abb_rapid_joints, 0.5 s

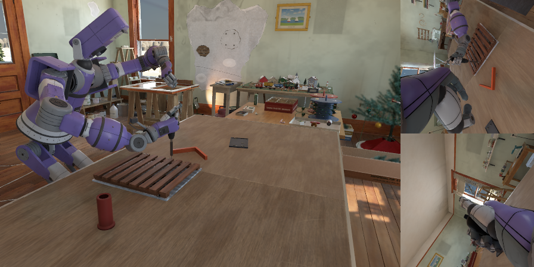R joints 103 57 -97 89 58 46 117, 592 -136 981, -1 94 33, 99 -3 11, 0, tips 66 95 79, 21 34 77, 5 29 63, -11 28 60. L joints 143 66 -88 120 97 -55 -46, 522 159 1042, 64 7 -76, -1 100 9, 2, tips 18 -35 107, 18 -60 108, 6 -44 74, -10 -40 66. Torso joints 323. Base. Camera 903 -1244 1237, -17 94 -29, 98 18 2
T_ROB_R: MoveAbsJ [102.7,57.2,-97.3,89.4,57.5,46.4,116.8], vmax, fine, tool0;
T_ROB_R: g_MoveTo 0.0;
T_ROB_R: Set_thumb [66.4,95.0,79.4];
T_ROB_R: Set_index [20.9,34.2,76.7];
T_ROB_R: Set_middle [5.4,29.0,63.3];
T_ROB_R: Set_ring [-11.2,28.0,59.6];
T_ROB_L: MoveAbsJ [142.6,65.7,-88.4,120.2,97.3,-54.7,-46.4], vmax, fine, tool0;
T_ROB_L: g_MoveTo 2.4;
T_ROB_L: Set_thumb [17.6,-34.5,106.7];
T_ROB_L: Set_index [18.3,-60.3,108.4];
T_ROB_L: Set_middle [5.8,-43.7,73.7];
T_ROB_L: Set_ring [-10.0,-40.2,65.8];
Set_torso [323.1];
Set_base [0.0,0.0,0.0];

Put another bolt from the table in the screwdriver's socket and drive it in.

T_ROB_R: MoveAbsJ [102.6,56.7,-97.7,88.3,56.7,47.4,117.8], vmax, fine, tool0;
T_ROB_R: Set_thumb [63.7,96.0,79.3];
T_ROB_R: Set_index [21.1,34.3,73.2];
T_ROB_R: Set_middle [5.5,31.0,60.9];
T_ROB_R: Set_ring [-11.2,29.1,58.1];
T_ROB_L: g_MoveTo 2.6;
T_ROB_L: Set_thumb [17.5,-34.6,106.7];
T_ROB_L: Set_index [18.2,-60.2,108.3];
T_ROB_L: Set_middle [6.2,-43.5,73.8];
T_ROB_L: Set_ring [-10.1,-40.3,65.8];
Set_base [0.1,0.2,0.0];
